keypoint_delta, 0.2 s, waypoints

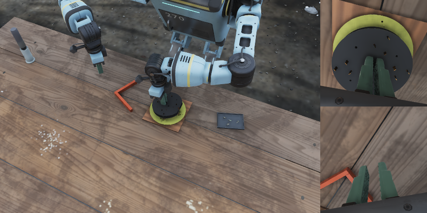R -296 956 893, 0 100 0, -35 0 94, 17. L -10 1000 739, 14 99 -6, 41 0 91, 5. Base. Camera 1068, -2 82 58, 100 3 0

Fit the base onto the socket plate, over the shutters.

R500500500499500504502500496 L512501494482502505486502513 B500500500
